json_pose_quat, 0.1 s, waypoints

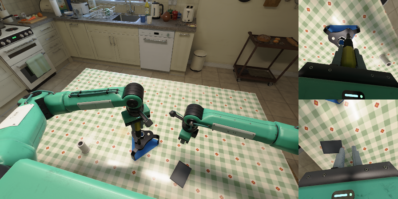R 483 -76 173, -1 1 -100, 96 -27 -1, 19. L 438 153 270, -1 0 -100, -63 77 0, 29. Head 14 46. Camera 133 20 802, 67 17 -72, 24 -97 0
{"right": {"position": [0.483, -0.076, 0.173], "rotation": [0.005, -0.797, -0.604, 0.001], "gripper": 0.019}, "left": {"position": [0.438, 0.153, 0.270], "rotation": [0.007, 0.337, -0.942, 0.000], "gripper": 0.029}, "head": [0.245, 0.803]}

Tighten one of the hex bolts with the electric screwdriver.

{"right": {"position": [0.483, -0.076, 0.172], "rotation": [0.008, -0.797, -0.604, 0.000]}, "left": {"position": [0.438, 0.153, 0.267], "rotation": [0.006, 0.338, -0.941, 0.005], "gripper": 0.000}, "head": [0.241, 0.811]}
